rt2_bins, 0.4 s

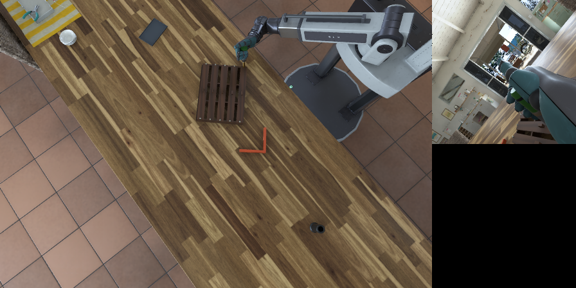R 514 -322 225, 52 85 11, 85 -53 5, 0, tips 66 95 79, 22 40 80, 5 36 77, -11 35 75, -28 39 75. Base. Camera 1005 122 1434, -11 -17 -98, -79 61 -2

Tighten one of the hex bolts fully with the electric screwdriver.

0 142 103 129 165 149 129 255 128 128 128 128 128 127 128 128 128 128 128 128 128 128 128 128 128 128
